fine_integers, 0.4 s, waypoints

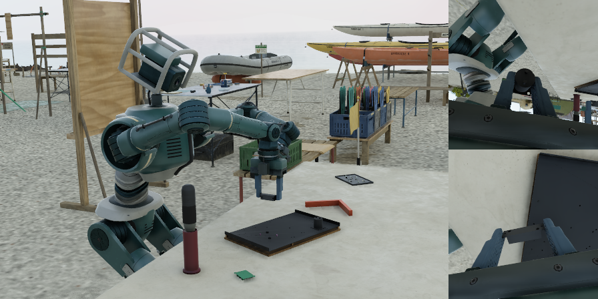R 453 -12 856, 0 0 -100, 100 -7 0, 62. L 304 240 860, -40 -63 -67, 84 -54 0, 26. Base. Camera 1131 -1670 1379, -44 87 -20, 90 45 -3
45326,-1233,85610,22944,21458,-29,6203,30411,23978,86019,22423,12290,-10041,2594,0,0,0

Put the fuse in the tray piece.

45333,-1202,85606,22938,21452,-49,5212,30419,24013,86007,22417,12282,-10053,0,-340,-2101,0
